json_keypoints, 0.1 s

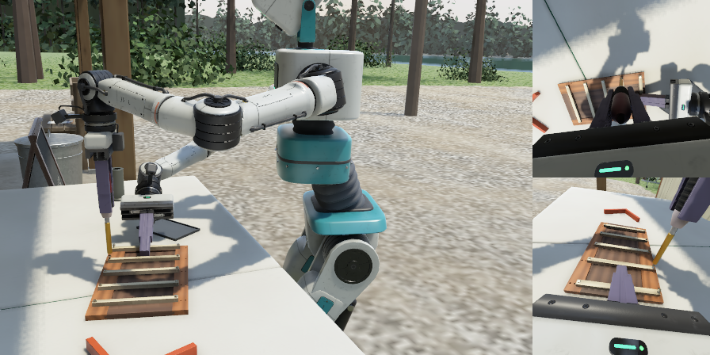R 454 269 783, -12 88 -46, 99 13 0, 0. L 523 310 909, -2 0 -100, 14 -99 0, 30. Base. Camera 201 1351 1257, -3 -97 -26, -100 2 2
{"right": {"points": [468.3, 163.4, 838.4, 444.3, 267.5, 782.9, 464.1, 270.1, 782.8]}, "left": {"points": [524.9, 309.5, 1028.5, 526.3, 285.2, 908.4, 519.5, 334.5, 908.7]}, "base": [0.0, 0.0, 0.000]}

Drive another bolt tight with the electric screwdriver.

{"right": {"points": [468.3, 161.1, 825.9, 444.3, 263.0, 766.3, 464.2, 265.6, 766.2]}, "left": {"points": [525.9, 309.8, 1023.4, 525.5, 299.1, 903.4, 522.7, 319.3, 903.4]}}
